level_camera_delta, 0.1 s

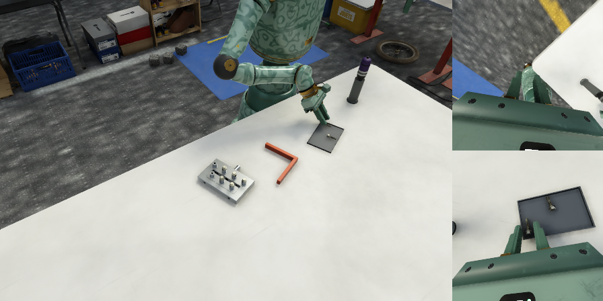R 391 881 970, 54 77 -35, -53 -1 -85, 24. L 785 644 1425, 0 100 1, -41 1 -91, 24. Base. Camera 911, 0 74 67, 100 0 0

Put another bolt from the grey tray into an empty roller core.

R500507500500500500500 L500500500
